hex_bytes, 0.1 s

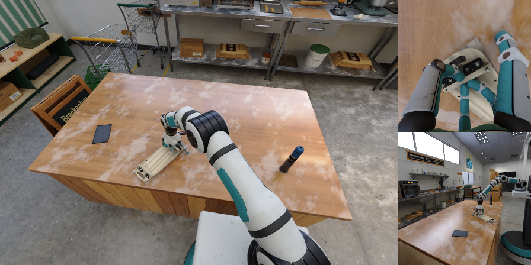R -154 882 588, -4 100 3, -66 0 -75, 11, tips 0 -14 132, 90 -29 145, 8 11 133, -7 11 133, -92 -30 144. Base. Camera 900, 0 78 62, 100 0 0

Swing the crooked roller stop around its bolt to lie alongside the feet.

800800800800800800F468007E780D80080080080C81A80D7F581B80C800800800800800800
